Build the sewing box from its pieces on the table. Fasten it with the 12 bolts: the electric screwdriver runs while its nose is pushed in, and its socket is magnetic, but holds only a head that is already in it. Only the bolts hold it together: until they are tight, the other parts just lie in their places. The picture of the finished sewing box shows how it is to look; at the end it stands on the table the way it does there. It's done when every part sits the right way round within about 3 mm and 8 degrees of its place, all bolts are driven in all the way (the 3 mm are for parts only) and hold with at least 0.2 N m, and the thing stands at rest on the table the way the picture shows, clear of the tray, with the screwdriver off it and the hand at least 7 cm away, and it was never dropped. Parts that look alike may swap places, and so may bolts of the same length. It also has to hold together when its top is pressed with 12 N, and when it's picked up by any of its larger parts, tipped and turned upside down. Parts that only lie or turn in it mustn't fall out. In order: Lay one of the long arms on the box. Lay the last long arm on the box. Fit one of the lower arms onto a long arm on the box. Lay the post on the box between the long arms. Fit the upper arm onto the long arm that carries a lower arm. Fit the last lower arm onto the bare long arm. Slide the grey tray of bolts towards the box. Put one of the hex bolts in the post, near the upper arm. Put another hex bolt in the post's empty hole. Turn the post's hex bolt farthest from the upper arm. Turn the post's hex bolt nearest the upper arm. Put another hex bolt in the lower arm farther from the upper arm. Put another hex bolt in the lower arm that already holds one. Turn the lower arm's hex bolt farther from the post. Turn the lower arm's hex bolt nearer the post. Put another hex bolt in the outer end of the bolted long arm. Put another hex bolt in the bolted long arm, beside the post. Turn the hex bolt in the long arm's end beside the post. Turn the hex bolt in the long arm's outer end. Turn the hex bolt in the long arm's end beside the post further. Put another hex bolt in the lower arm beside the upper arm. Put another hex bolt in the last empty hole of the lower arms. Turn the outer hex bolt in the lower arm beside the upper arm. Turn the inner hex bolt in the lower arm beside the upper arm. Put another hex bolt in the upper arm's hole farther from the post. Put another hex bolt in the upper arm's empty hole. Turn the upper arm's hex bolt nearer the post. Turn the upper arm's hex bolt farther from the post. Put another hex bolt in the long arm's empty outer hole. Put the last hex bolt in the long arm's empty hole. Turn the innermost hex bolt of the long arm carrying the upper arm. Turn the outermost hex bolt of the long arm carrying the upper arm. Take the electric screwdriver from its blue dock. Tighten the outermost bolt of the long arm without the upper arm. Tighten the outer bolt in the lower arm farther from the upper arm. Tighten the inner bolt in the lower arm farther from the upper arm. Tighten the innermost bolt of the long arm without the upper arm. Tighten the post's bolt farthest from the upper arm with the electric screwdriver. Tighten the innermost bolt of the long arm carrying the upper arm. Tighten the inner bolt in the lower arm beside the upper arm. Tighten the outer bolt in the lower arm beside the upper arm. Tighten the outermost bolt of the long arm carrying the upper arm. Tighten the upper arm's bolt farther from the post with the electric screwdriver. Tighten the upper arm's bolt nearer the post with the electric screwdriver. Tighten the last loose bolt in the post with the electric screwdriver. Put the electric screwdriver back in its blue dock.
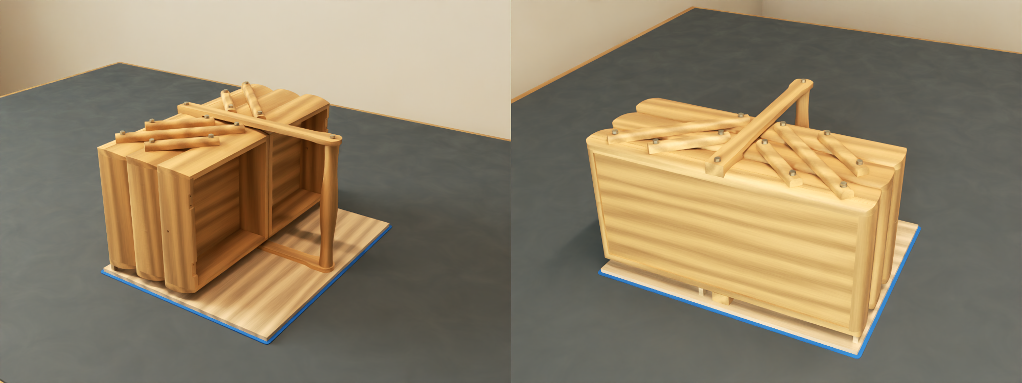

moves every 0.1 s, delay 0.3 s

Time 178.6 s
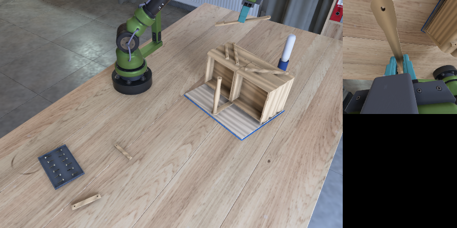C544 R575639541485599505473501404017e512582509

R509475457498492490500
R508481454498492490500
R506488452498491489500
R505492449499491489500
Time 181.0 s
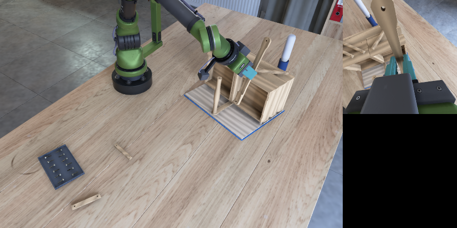C544 R559631430564568535547501412017e471570466

R472530475505492493500
R471529477505493493500
R471530478505493493500
R476531482504494494500
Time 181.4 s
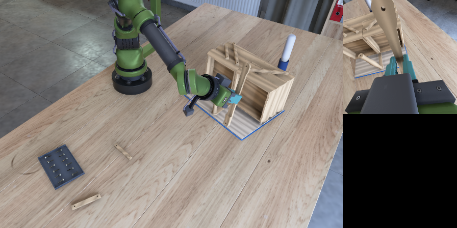C544 R548644418567557547556501417017e467579451

R484530488503497496500
R492523494
R497516498500499500500
R499508500
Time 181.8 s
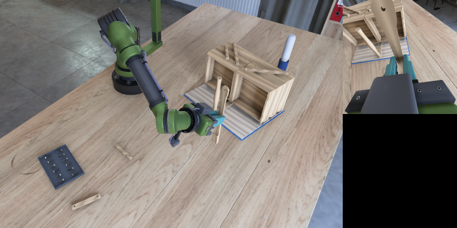C544 R537657409568547557564500423017e462594437

R500503500
hold
hold
hold
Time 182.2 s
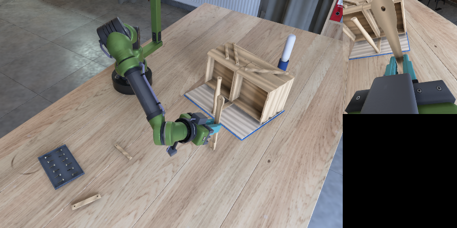C544 R535663408567546558565500424017e461599434

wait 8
R500501500
R500502500
R500502500
R500502500
hold
R500501500
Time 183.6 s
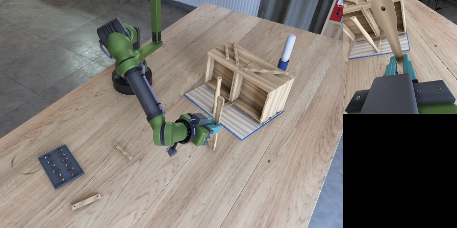C544 R535663408567546558565500424017e461599434

R500501500
R500502500
hold
hold
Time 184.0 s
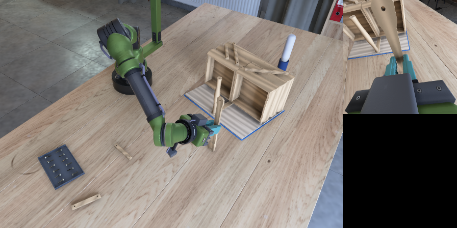C544 R535664408567547558565500424017e461600434

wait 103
R500500500500500500514
hold
R500500500500500500509
hold
hold
hold
hold
hold
hold
hold
R500500500500500500504
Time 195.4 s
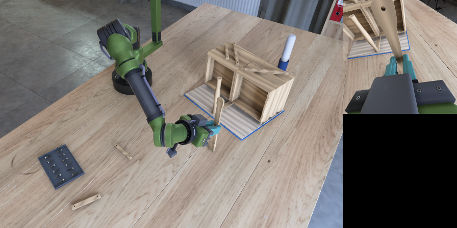C544 R535664408567547558565500424017e461600433

R500499500499500501500
R500496500497500503512
R500491500494500507500
R501487501491500511512
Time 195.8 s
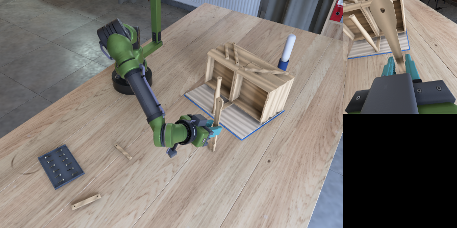C544 R535664408567547557565500424026e461600433

R501485501489500513500
R500485501488500514500
R500486501488500514500
R501486500488500514500
